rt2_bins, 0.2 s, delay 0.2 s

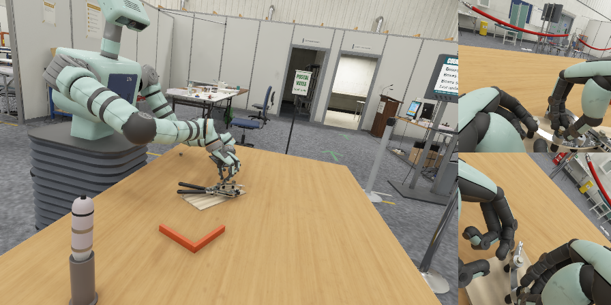R 578 -31 51, 0 0 -100, 99 -17 0, 5, tips 12 31 104, 20 49 105, 5 47 104. L 574 16 55, -22 -84 -50, -97 26 0, 5, tips 15 -27 90, 15 -52 92, 5 -36 62. Base. Camera 739 -944 449, -16 94 -30, 97 21 14

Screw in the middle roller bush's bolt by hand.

0 128 129 129 128 128 128 224 128 127 128 128 128 128 128 129 129 128 128 128 128 128 128 242 128 128 128 128 128 128 128 128 128 128 128 128
